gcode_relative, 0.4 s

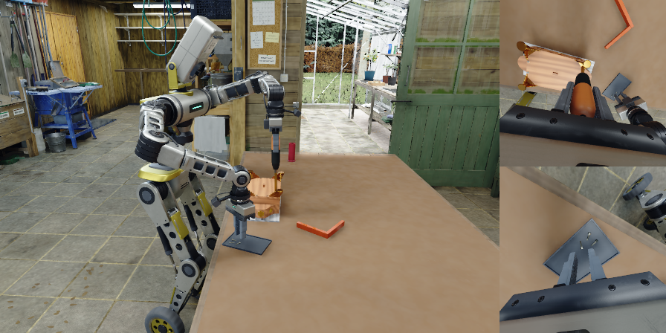R 445 -329 43, 0 0 -100, -84 55 0, 22. L 486 -61 278, 5 -6 -100, 29 -95 7, 34. Base. Camera 850 -1301 646, -34 88 -32, 93 36 0

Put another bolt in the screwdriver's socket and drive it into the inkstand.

T2 G91 G1 X-0.2 Y0.2 Z-1.4 A0.0 B0.0 C0.0 S23.7
